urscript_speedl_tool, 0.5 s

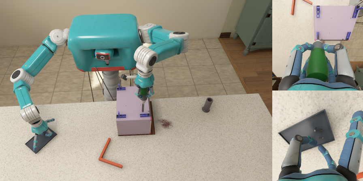R -519 1055 578, 0 100 0, 96 0 -26, 9, tips 0 -11 111, 96 0 109, 0 11 111, -96 0 108. L 30 734 614, -1 100 0, -74 -1 67, 28, tips 0 23 122, 21 0 123, 0 -18 122, -21 0 122. Base. Camera 1088, -1 76 65, 100 1 0

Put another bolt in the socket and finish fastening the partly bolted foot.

speedl(in_tool([0.005, 0.006, 0.002, 0.00, 0.01, -0.99]), a=5) # right
rq_move(237) # right
set_thumb([0.000, 0.000, 0.000]) # right
set_index([0.000, 0.000, 0.000]) # right
set_middle([0.000, 0.000, 0.000]) # right
set_ring([0.000, 0.000, 0.000]) # right
speedl(in_tool([0.000, 0.000, 0.000, 0.00, 0.00, 0.00]), a=5) # left
rq_move(229) # left
set_thumb([0.000, 0.000, 0.000]) # left
set_index([0.000, 0.000, 0.000]) # left
set_middle([0.000, 0.000, 0.000]) # left
set_ring([0.000, 0.000, 0.000]) # left
set_base([0.000, 0.000, 0.000])
